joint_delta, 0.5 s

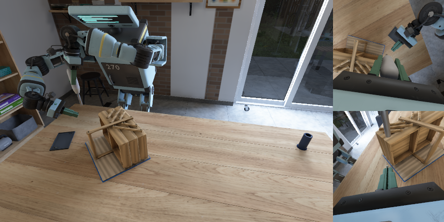R joints 105 35 -97 73 -32 69 86, 522 -90 922, -33 79 -51, 92 39 0, 2. L joints 123 7 -72 79 87 -98 33, 527 -42 1126, 18 -16 -97, -65 -76 1, 33. Torso joints 427. Base. Camera 1211 565 1468, -82 -18 -54, -21 98 0

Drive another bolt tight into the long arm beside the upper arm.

R406554568584622358460502 L503500501500501498501467 T499 B500500500
